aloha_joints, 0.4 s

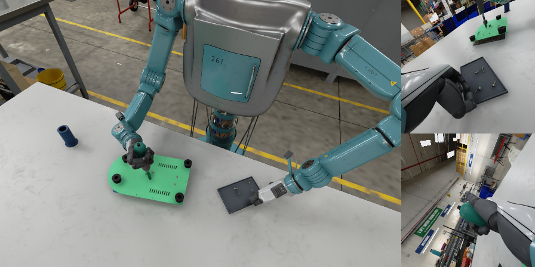R joints 20 13 -13 78 130 -53 3, 507 -76 982, -14 89 44, 98 19 -7, 0, tips 65 96 78, 21 34 80, 5 30 63. L joints 92 57 -139 102 -64 -1 160, 403 243 767, -16 -22 -96, -82 58 0, 1, tips 18 -35 106, 18 -58 108, 6 -43 74. Torso joints 310. Base. Camera 790 129 1490, -61 -19 -77, -38 92 7
[1.606, 1.000, -2.429, 1.789, -1.118, -0.012, 2.789, 0.01, 0.018, -0.035, 0.106, 0.018, -0.058, 0.108, 0.006, -0.043, 0.074, 0.345, 0.233, -0.235, 1.368, 2.275, -0.927, 0.045, 0.00, 0.065, 0.096, 0.078, 0.021, 0.034, 0.080, 0.005, 0.030, 0.063, 0.310, 0.000, 0.000, 0.000]

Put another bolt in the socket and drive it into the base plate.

[1.605, 1.000, -2.429, 1.789, -1.119, -0.012, 2.789, 0.01, 0.018, -0.035, 0.106, 0.018, -0.058, 0.108, 0.006, -0.044, 0.074, 0.341, 0.234, -0.234, 1.376, 2.276, -0.922, 0.050, 0.00, 0.064, 0.096, 0.080, 0.022, 0.035, 0.070, 0.006, 0.034, 0.057, 0.311, 0.000, 0.000, 0.000]
